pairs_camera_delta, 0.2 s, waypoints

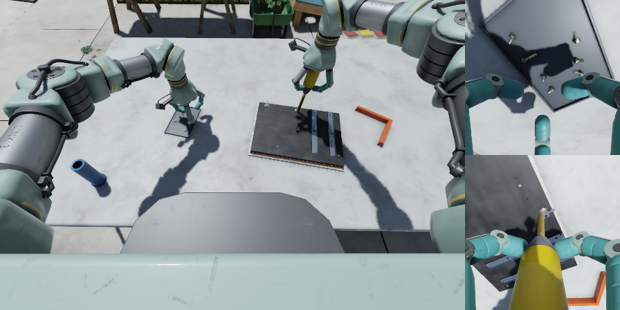R 256 -228 686, 1 52 85, 92 -34 19, 28, tips 0 -25 132, 18 10 132, -18 10 132. L -156 -157 767, 8 46 89, -96 -21 19, 43, tips 0 30 133, 26 -15 133, -26 -15 133. Base. Head 0 59. Camera 1368, 0 -52 -86

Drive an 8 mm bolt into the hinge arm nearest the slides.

R: position x=+0 y=-1 z=-1 rotation rx=-0.1 ry=-0.1 rz=+0.0 grip=-15 thumb thumb_x=+1 thumb_y=+21 thumb_z=-14 index index_x=-26 index_y=-18 index_z=-25 middle middle_x=+22 middle_y=-14 middle_z=-18 | L: position x=+0 y=+0 z=+0 grip=+1 thumb thumb_x=+0 thumb_y=+0 thumb_z=+0 index index_x=+0 index_y=+0 index_z=+0 middle middle_x=+0 middle_y=+0 middle_z=+0 | base forward=+0 left=+0 turn_left=+0.0
